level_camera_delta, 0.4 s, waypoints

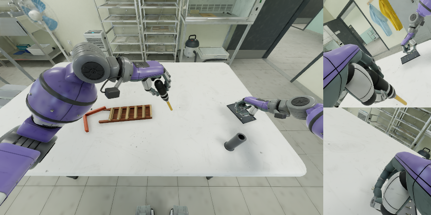R 412 466 359, -26 96 9, -33 -17 93, 0, tips 18 38 106, 19 51 108, 7 43 70, -10 41 62. L 2 258 303, 35 92 20, -80 40 -44, 22, tips 15 -24 124, 24 -62 125, 6 -61 126, -10 -43 56. Base. Head 0 50. Camera 1307, 0 77 64, 100 0 0

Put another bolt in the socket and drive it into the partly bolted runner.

R333472480509513545500t500501500i501499499m500500500r500500500 L500499500500500500485t501478494i498510497m499511495r500500500
